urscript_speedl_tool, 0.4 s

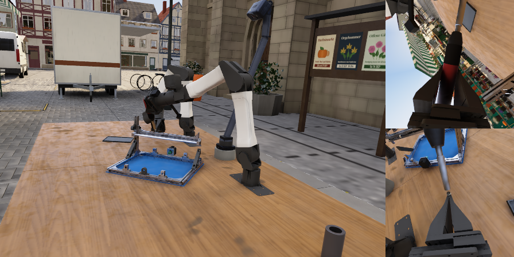R -175 329 1435, 6 58 -81, -99 12 1, 2. L -194 205 1324, -82 24 53, -28 63 -72, 31. Camera 408, 1 21 98, 100 -5 0

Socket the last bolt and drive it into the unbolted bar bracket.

speedl(in_tool([0.018, -0.002, 0.000, 0.00, 0.02, 0.01]), a=5) # right
rq_move(255) # right
speedl(in_tool([0.000, 0.000, 0.000, 0.00, 0.00, 0.00]), a=5) # left
rq_move(184) # left
